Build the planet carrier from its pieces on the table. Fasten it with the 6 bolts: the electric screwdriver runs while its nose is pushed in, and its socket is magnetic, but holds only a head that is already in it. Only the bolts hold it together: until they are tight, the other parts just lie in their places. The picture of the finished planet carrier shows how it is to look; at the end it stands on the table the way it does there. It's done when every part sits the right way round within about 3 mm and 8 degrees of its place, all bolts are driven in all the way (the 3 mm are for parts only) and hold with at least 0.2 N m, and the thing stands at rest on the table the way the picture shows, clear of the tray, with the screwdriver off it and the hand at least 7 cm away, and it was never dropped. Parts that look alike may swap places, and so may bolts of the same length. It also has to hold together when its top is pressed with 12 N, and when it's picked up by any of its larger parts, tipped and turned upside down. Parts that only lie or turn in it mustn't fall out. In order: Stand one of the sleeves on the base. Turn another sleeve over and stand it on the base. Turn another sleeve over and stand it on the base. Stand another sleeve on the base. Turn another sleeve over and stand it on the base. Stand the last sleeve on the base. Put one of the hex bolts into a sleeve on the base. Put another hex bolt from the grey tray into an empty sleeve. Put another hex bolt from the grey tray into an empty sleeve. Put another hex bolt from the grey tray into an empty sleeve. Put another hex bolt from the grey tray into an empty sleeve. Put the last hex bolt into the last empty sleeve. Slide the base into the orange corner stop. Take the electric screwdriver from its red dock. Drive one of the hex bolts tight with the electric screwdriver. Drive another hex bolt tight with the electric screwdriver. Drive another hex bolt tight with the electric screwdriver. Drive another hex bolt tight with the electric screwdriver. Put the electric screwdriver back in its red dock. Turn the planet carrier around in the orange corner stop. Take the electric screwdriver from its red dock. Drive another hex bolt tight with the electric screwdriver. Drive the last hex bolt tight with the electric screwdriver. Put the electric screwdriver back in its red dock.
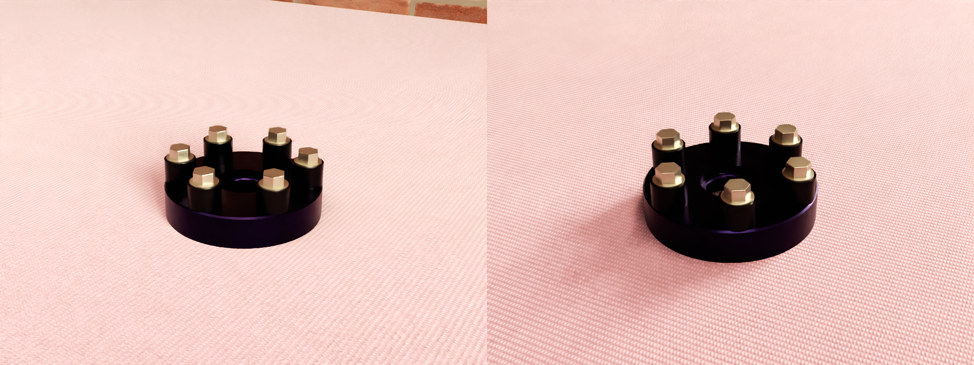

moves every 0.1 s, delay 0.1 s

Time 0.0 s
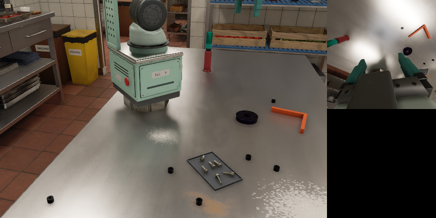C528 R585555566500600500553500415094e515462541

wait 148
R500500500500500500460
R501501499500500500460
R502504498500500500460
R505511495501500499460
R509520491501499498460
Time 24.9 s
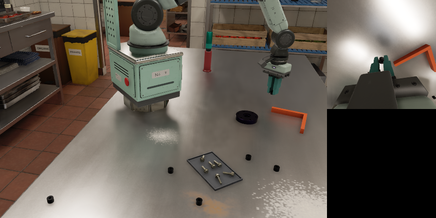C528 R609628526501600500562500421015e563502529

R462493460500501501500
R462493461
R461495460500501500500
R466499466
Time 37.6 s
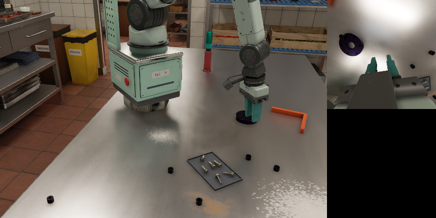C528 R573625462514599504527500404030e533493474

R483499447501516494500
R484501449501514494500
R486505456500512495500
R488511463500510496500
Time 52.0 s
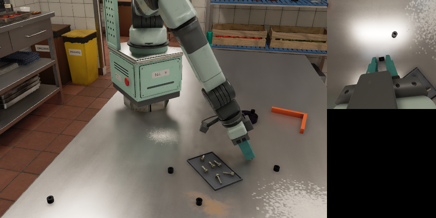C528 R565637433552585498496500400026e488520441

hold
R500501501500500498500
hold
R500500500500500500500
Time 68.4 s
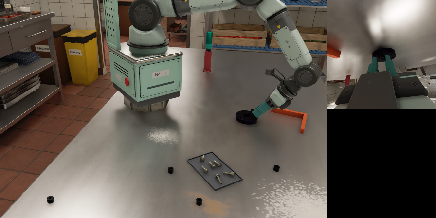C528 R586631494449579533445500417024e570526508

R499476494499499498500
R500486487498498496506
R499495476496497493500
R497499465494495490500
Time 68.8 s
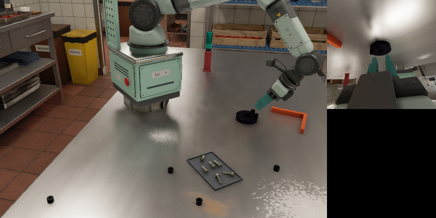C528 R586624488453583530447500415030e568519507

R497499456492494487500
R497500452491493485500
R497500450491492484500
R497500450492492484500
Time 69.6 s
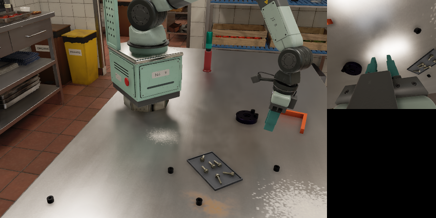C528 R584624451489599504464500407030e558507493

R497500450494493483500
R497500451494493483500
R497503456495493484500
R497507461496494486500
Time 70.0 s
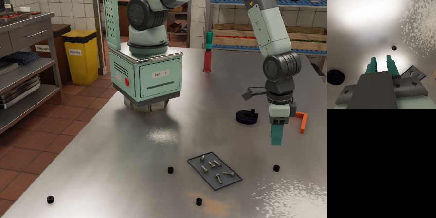C528 R582625430513599496474500403030e546504477

R499514474498496490500
R499520485499498494500
R500518494
R500512498
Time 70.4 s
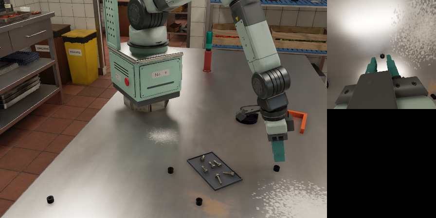C528 R582632420525597495479500402030e535511462

R501506499
hold
hold
R499500501
hold
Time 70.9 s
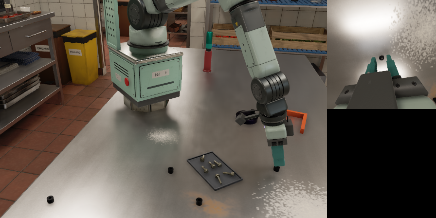C528 R582633420525597494479500402030e536512462

hold
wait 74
R500501500500500498500
R501503500499500495500
R500505500498500493500
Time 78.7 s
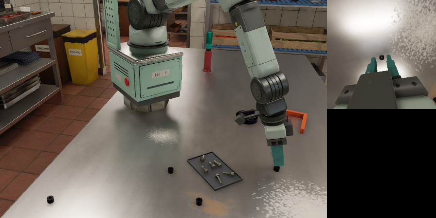C528 R582633420526596495479500402030e535512461

R500505500498500492500
R500505500498500491500
R501504500499500491500
R501504500499500492500
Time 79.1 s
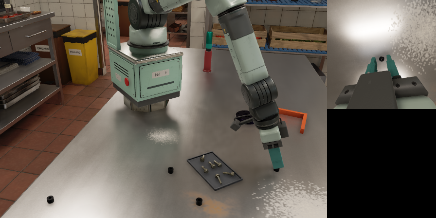C528 R582636420537593492479500402030e525514454

R501505500498500492500
R500505500498500492500
R500504500498500492500
R500505500498499491500
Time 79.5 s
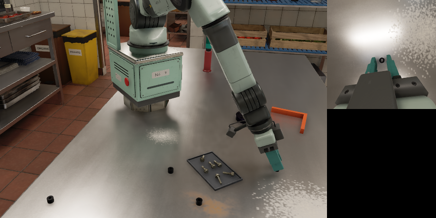C528 R582638420548587490479500402030e510520445

R501504500499499492500
R500503500499500495500
R501503500
R500503500
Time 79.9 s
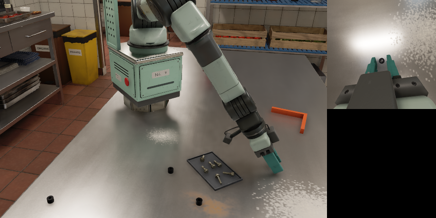C528 R582639420556582488480500402030e502526441

R500503500
R500503500
R500500500
hold
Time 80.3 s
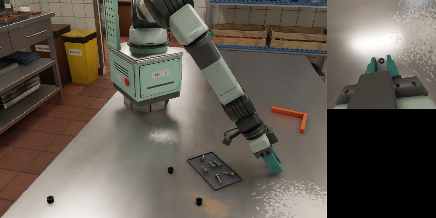C528 R582640420556582488480500402030e502527441

hold
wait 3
R500500500500500500470
hold
hold
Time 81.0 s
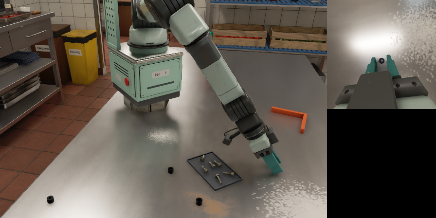C528 R582640420556582488480500402028e502527441

hold
hold
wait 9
R500499500
R500497500501499502500
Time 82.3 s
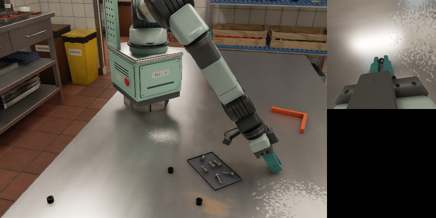C528 R582640420556582488480500402015e502527441

R499495500501498505500
R500495500502496508500
R500498501502495513500
R500498500502494516500
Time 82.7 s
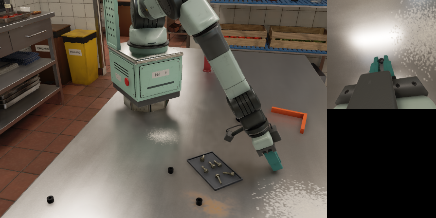C528 R582638420549587492484500401015e508522444

R501498500502493518500
R500499499502492518500
R501500500501492519500
R500500500500492519500
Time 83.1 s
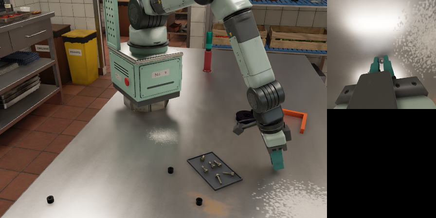C528 R582638420523597499496500400015e535517459

R501500501500492519500
R500500501500493518500
R500500501499493518500
R500501500498492518500
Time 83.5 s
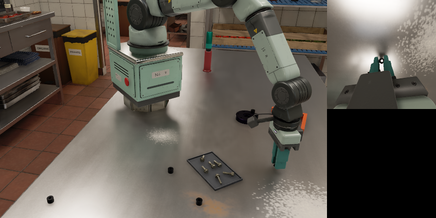C528 R583638420497600500507500400015e549524469

R500501500498492518500
R500501500497492518500
R501501501497492518500
R501500501497492518500
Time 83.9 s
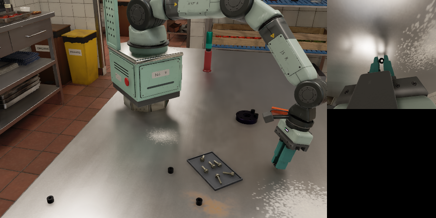C528 R583638420471596494518500402015e557535475

R500500500496493518500
R499502500496493517500
R499504500496494514500
R500505500497495511500
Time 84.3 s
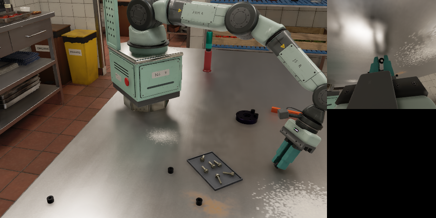C528 R583638420452587486527500404015e560546479

R500505500498497506500
R500504500499498503514
R500501499499499501511
R500501500
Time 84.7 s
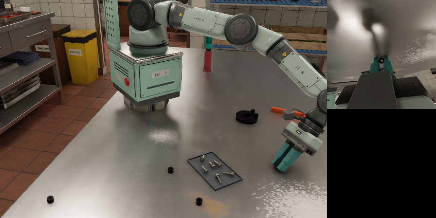C528 R583640420446582482532500405019e561555480

hold
R500500500
R501498500
R501497500
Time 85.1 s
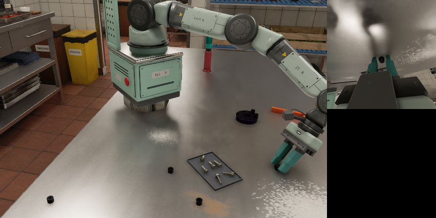C528 R583640420446582481532499405026e561554480

R500495500501500498500
R500495500502500496500
R500496500503500492500
R500498500504500487500
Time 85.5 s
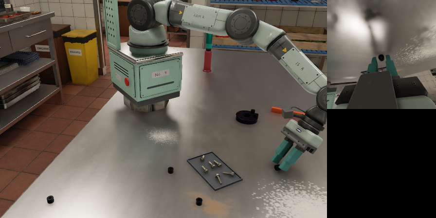C528 R583638420449584483532500405026e561550480

R500498500505500484500
R500499500506500482500
R499500500506500481500
R500499500506500481500
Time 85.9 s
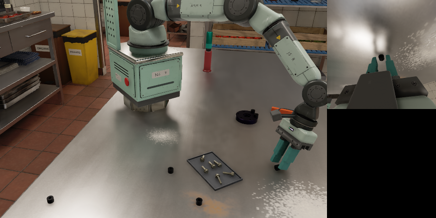C528 R583638420470595490532500405026e559536477

R500500500506500482500
R500500500506500482500
R500500500507500482500
R500499500507500481500
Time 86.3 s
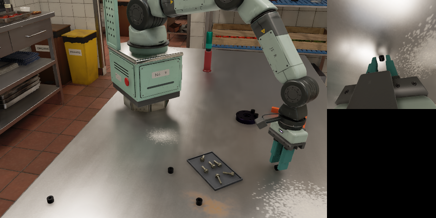C528 R583638420500600500531500405026e546522466

R500500500506500481500
R500500500506500481500
R500501500506500482500
R499500500507500482500
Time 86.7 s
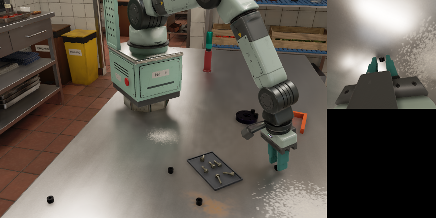C528 R583638420526596508531499405026e530520454

R499500500507500482500
R500500500506500482500
R500500500505500485500
R500500500504500488500
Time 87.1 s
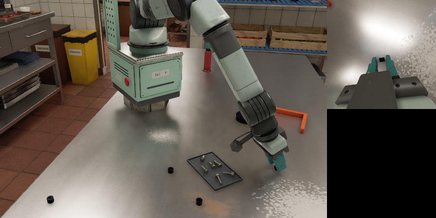C528 R583638420547587515532500405026e515524446

R500500500502500493500
R500500500501500496500
R500500500
hold
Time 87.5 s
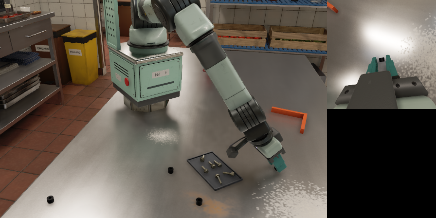C528 R583637420555582518532500405026e506529441

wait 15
R500501500
R500504501
R501505501
R501505500
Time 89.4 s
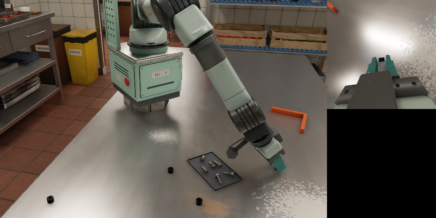C528 R582639420555582518532500405026e506530441

R500504500
R500503500
R500503500
R500503500
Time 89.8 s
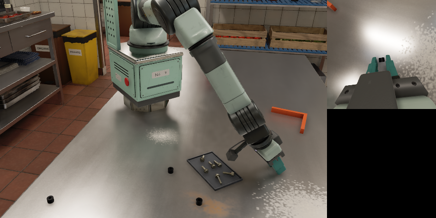C528 R583640420555582518532500405026e506531441

R500500500
hold
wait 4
R500500500500500500474
hold
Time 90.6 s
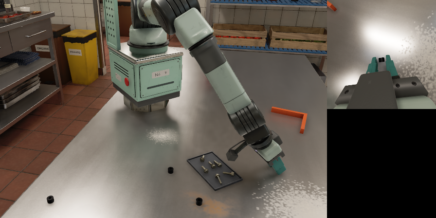C528 R583640420554582518532500405024e506531441

hold
hold
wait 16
R500497500
R500490500
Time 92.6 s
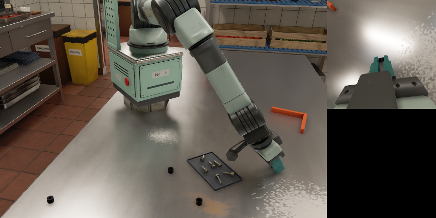C528 R583639420554582518532500405015e506531441

R500482500
R500473501
R500473504500500502500
R500482509499500505500
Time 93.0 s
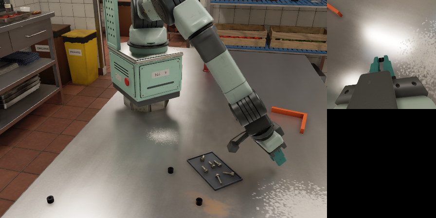C528 R583631420554582518531499405015e505525442

R500493518497498509500
R499497527495497514500
R499497533494497517500
R499497536493497518500
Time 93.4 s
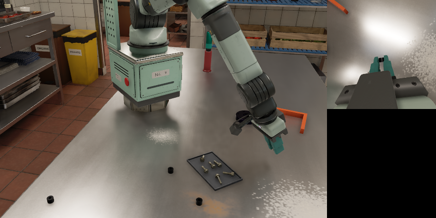C528 R582628431538591514534500406015e518510452

R498498537493497519500
R497498536493497519500
R498497537493497519500
R498496537492497519500
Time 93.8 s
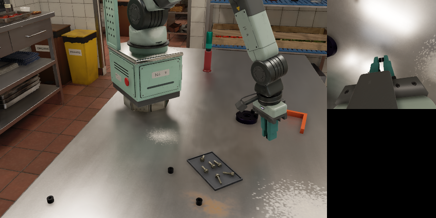C528 R581627444516599506538500407015e534502467

R499496537492496519500
R499497538492496519500
R498498537491497519500
R499498538491497519500
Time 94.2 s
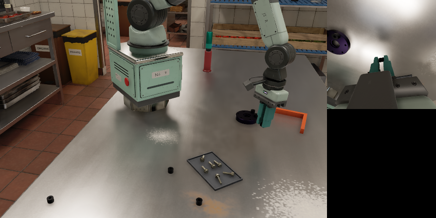C528 R581625460490599495542500409015e553499492

R499497538491497519500
R498497536491497518500
R498498536491497518500
R499498535491497517500
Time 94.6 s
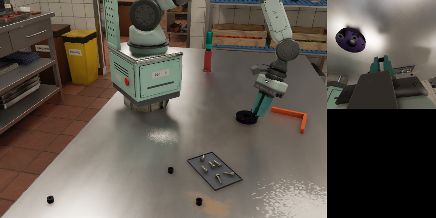C528 R580624475465592481546500411015e563504516

R500502531492497515500
R499509524493497512500
R499515515496499508500
R499520508
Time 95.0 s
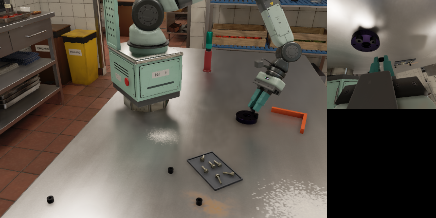C528 R580626487448580470550499413015e569513532

R499520503500500501500e506518504
R500514501
R500507500
hold
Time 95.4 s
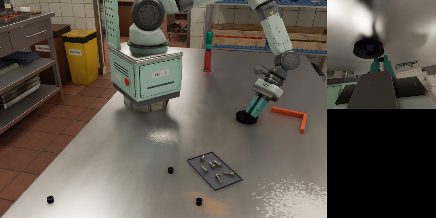C528 R580633488447579469550500413015e571521535

hold
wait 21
R501502500
R501504500
R500505500
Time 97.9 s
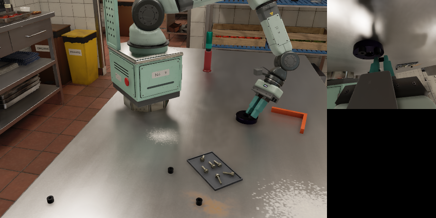C528 R580634488447579469550500413015e571522535

R500504500
R500503500
R500503500
R500503500
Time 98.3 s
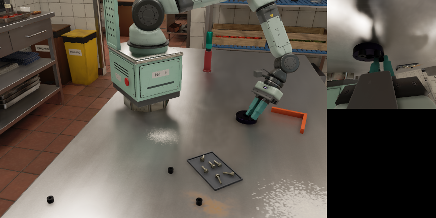C528 R580635488447579469550500413015e572523535

R500500500
hold
hold
hold
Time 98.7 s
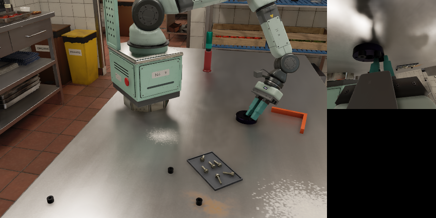C528 R580635488447579469550500413015e572523535

hold
hold
R500500500500500500514
R500500500500500500509
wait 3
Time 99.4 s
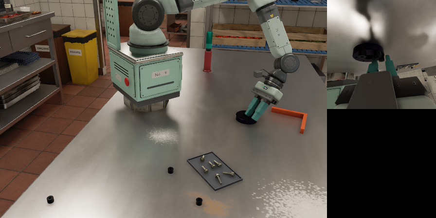C528 R580635488447579469550500413024e572523535

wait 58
R500495500
R500489500
R500480500
R499472499
R495475495501501499500
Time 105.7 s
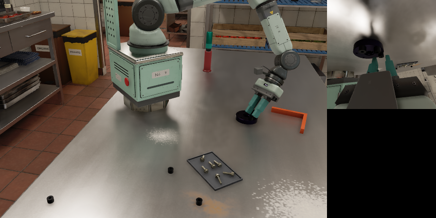C528 R580629488447579469550500413024e570517535

R489487490502503497506
R479496481503505494500
R470500473504507491500
R464501468505509489500
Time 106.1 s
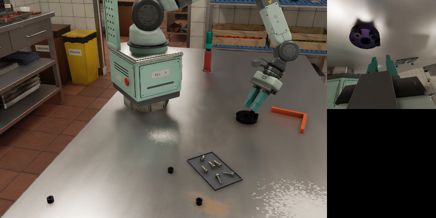C528 R573624482451583475545500411030e566508527

R462501465505510488500
R460500463505510487500
R459499461505510486500
R461499463504510487500
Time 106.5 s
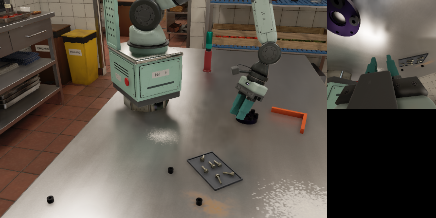C528 R559625469462591486534499406030e560500512

R460500463504510487500
R460500464503510486500
R460500464503510486500
R460500464502510486500
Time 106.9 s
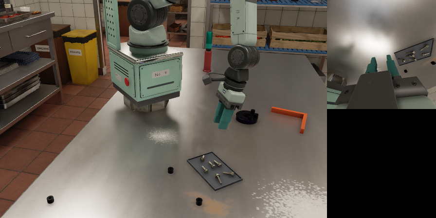C528 R540624452482598496518499402030e538491481

R460500463502510486500
R459499462501510486500
R460499463500510486500
R460500464500510486500
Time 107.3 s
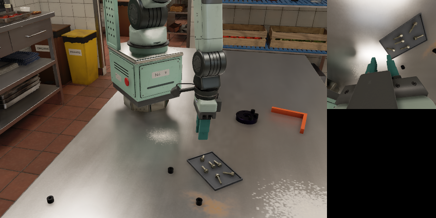C528 R526624438499600500506500400030e516489465

R460500463500510486500
R464504466499509488500
R468508471499508489500
R479515482499505492500
